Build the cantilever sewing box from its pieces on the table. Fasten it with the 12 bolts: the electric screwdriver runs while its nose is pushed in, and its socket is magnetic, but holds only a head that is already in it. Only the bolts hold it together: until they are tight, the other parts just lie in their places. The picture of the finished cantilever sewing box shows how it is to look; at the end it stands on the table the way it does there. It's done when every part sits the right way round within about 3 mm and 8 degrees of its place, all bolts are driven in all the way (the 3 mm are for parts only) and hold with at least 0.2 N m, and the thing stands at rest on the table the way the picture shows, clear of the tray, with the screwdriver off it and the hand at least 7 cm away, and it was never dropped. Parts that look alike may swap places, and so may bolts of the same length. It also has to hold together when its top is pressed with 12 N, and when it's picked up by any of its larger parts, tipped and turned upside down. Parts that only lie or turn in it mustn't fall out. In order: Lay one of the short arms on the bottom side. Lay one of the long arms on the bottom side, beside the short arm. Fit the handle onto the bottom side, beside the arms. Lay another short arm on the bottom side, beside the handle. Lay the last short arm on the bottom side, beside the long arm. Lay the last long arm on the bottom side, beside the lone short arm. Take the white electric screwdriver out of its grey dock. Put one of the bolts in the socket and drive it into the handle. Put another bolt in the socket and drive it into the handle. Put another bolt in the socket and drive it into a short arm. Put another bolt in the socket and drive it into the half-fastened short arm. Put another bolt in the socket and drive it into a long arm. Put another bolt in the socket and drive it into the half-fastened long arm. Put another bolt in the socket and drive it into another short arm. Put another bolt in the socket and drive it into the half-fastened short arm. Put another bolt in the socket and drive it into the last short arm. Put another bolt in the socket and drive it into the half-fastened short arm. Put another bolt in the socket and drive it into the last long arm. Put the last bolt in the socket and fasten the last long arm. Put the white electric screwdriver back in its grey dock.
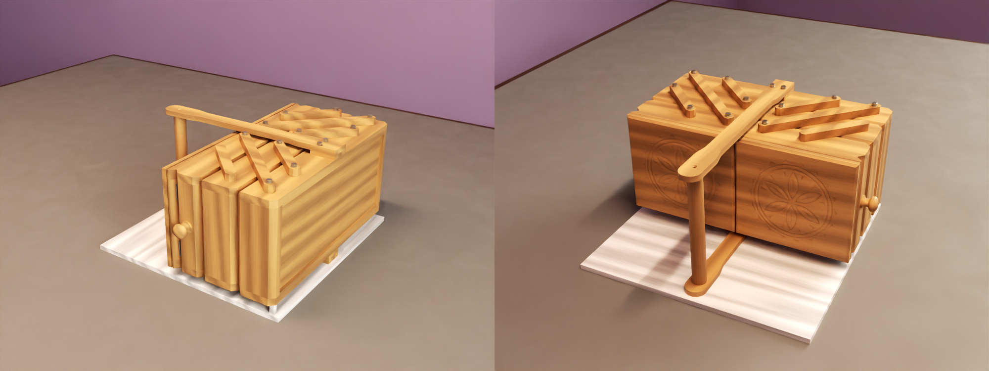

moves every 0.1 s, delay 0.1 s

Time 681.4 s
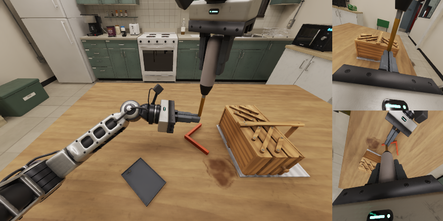C538 R526527326509599509430500572035e581487284 L525567325599512499499500400001e418583282

L500500500
hold
hold
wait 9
L500499500500500500515
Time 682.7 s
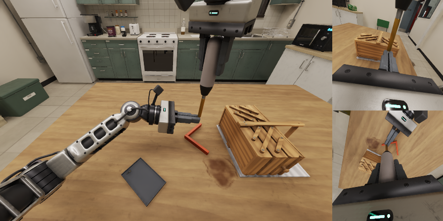C538 R526528326509599509430500572035e581487284 L525568325599512499499500400001e418583282

L500499500500500500507
hold
hold
hold
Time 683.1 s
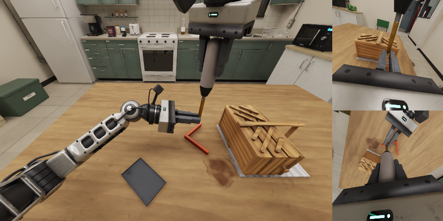C538 R526528326509599509430500572035e581487284 L525567325599512499499500400010e418583282

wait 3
L499502500
L497504500
R501498500 L492505499
R504498500 L486506499499500502500
